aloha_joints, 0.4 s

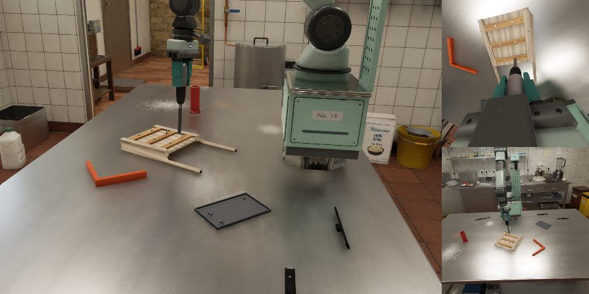R joints -1 27 -3 121 12 30 14, 410 -16 211, 4 8 -100, -42 -90 -9, 34. Camera 166 1158 469, 9 -93 -36, -99 -11 3
[-0.024, 0.470, -0.044, 2.120, 0.215, 0.518, 0.241, 0.36]

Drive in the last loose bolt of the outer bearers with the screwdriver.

[-0.155, 0.497, -0.135, 2.072, 0.109, 0.572, 0.390, 0.00]
